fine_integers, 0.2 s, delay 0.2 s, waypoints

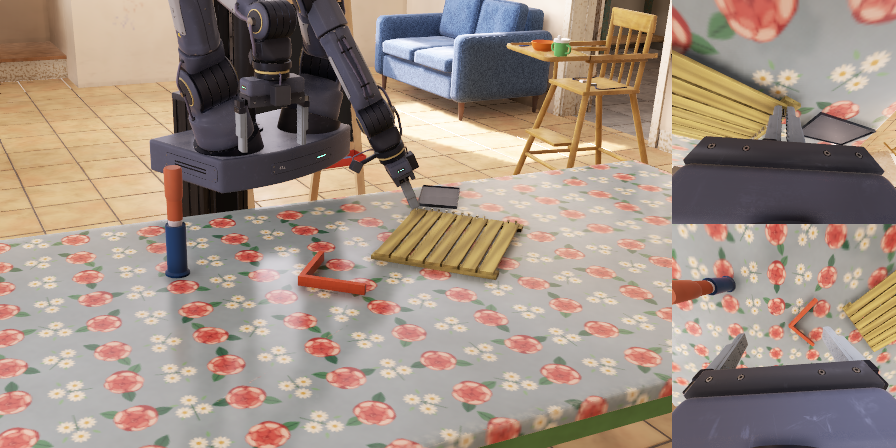R 433 -372 1022, 0 0 -100, 34 94 0, 110. L 452 71 795, 28 33 -90, -76 65 1, 6. Base. Camera 1514 -1470 1446, -60 72 -36, 76 65 2
43298,-37210,102225,5416,30923,34,10985,45197,7106,79472,-11362,24757,2693,617,0,0,0

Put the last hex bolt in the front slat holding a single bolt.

43295,-37231,102219,5416,30923,35,11000,45179,7079,78829,-11298,24895,2673,16,-3,0,0
